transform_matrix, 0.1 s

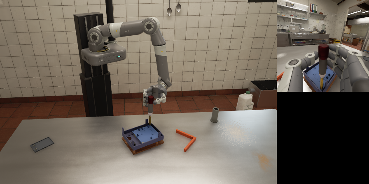R 614 67 214, 58 -81 2, -81 -58 1, 27, tips 0 -24 175, 30 26 178, 0 26 178, -30 24 177. Base. Camera 1544 -600 883, -75 47 -47, 53 84 -2
matrix: -0.002 -0.813 0.583 0.614 0.027 -0.583 -0.812 0.067 1.000 0.015 0.023 0.214; gripper: 0.027; thumb: 0.000 -0.024 0.175; index: 0.030 0.026 0.178; middle: 0.000 0.026 0.178; ring: -0.030 0.024 0.177
base: 0.000 0.000 0.000

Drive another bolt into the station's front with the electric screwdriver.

matrix: 0.004 -0.812 0.584 0.614 0.022 -0.584 -0.811 0.067 1.000 0.016 0.016 0.209; gripper: 0.012; thumb: 0.000 0.003 0.162; index: 0.030 0.011 0.173; middle: 0.000 0.010 0.173; ring: -0.030 0.008 0.172
